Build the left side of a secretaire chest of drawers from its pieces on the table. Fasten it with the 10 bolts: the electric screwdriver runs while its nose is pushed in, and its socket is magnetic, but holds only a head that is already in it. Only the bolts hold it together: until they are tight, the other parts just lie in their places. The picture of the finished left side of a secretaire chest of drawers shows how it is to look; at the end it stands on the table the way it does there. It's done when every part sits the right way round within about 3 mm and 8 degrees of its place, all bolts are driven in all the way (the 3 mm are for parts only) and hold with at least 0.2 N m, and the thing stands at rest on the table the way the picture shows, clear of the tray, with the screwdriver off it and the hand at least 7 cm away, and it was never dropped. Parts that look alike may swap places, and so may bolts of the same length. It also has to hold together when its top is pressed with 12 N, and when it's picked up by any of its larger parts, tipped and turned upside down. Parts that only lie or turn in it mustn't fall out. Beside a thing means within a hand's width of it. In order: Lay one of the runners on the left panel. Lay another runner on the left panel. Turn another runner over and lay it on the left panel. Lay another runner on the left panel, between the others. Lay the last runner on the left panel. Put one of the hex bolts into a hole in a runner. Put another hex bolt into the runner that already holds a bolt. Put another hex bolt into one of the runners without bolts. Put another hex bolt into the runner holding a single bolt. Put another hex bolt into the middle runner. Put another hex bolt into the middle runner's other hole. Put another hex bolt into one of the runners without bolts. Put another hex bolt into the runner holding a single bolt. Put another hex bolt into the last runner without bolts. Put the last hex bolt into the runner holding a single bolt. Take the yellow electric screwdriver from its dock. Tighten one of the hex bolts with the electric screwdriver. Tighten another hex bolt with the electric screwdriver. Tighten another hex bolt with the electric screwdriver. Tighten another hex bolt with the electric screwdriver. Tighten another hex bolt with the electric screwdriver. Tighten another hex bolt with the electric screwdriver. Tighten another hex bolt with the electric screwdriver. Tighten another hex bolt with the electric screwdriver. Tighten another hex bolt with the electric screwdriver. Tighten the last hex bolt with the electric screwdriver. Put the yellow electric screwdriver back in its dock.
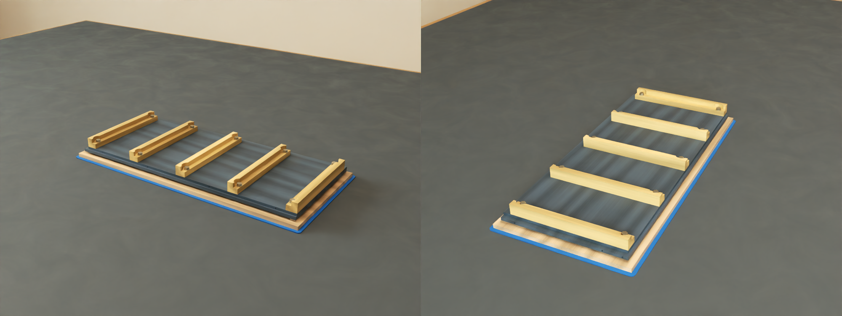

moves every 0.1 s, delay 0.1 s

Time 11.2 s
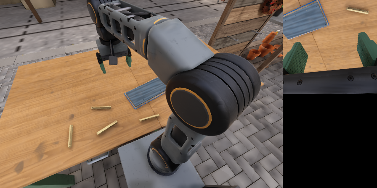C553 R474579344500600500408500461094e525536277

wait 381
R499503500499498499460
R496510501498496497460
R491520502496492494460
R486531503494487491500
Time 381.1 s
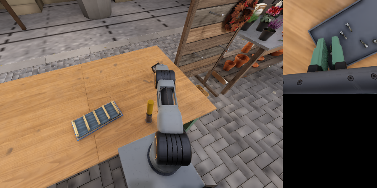C553 R556691414552582476457500410012e528606353

R500500500500500500497
hold
hold
hold
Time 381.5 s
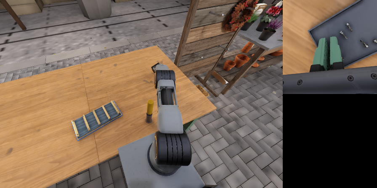C553 R556691414552582476457500410006e528606353

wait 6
R500500500500499500500
R501500500500498500500
R501500499500495500500
R501500499500492500500
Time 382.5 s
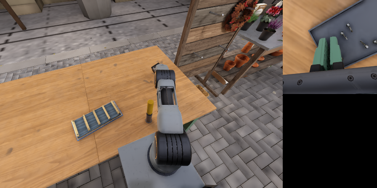C553 R556691414552582477459500409006e528606353

R501500500500489500500
R501500500500487500500
R501500500500486500500
R501500499500486500500
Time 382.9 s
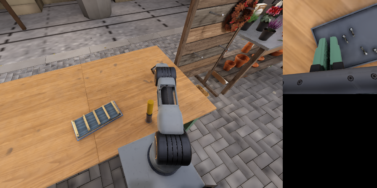C553 R557691414555582486475500403006e528600352

R501500500500487500500
R501499500500487500500
R501499500500489500500
R500500499500492500500
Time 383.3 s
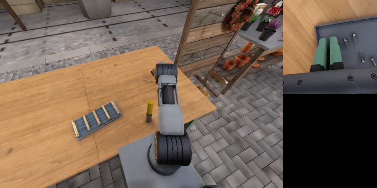C553 R557690414557582497495500400006e528595351

R500500500500496500500
R500500500500498500500
R500500500500499500504
hold
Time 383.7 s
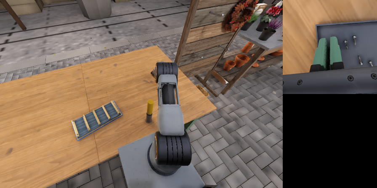C553 R557690413557582500501500400006e528593350

hold
hold
hold
hold
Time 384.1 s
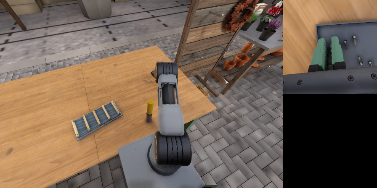C553 R557690414557582500501500400010e528592350

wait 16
R500499500
hold
R500497500500500499500
R500496500500500498512
R499495501500500495500
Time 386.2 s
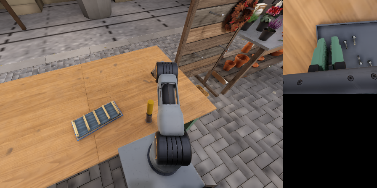C553 R557690414558582500501500400010e528592350

R499495501500500491500
R499495500500500487500
R498496499500500484500
R497496500500500482500
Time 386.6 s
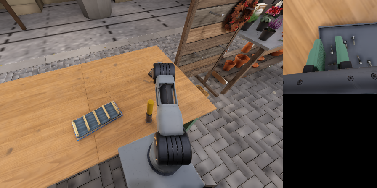C553 R557688414569572500501500400022e525594351

R498496500500500483500
R498497500500499487500
R499498500500499491500
R499499500500500494500
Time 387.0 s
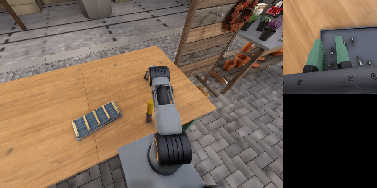C553 R556686414583556501502500400022e520599352

hold
hold
hold
hold
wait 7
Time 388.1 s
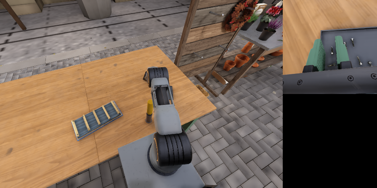C553 R555686414585552501501500400022e519601352

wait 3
R500500500500500500490
hold
R501501500500500501500
hold
R501502500
R500505500
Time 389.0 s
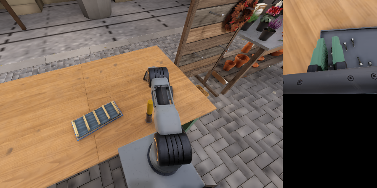C553 R556686414585553501501500400012e519601352

R500509500
R500508500
R500505500
hold
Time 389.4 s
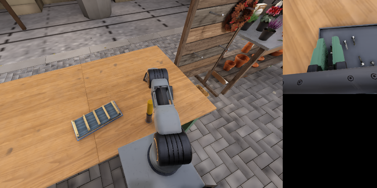C553 R556689414585553501501500400012e519604352

R500501500500500500488
hold
hold
hold
R500501499
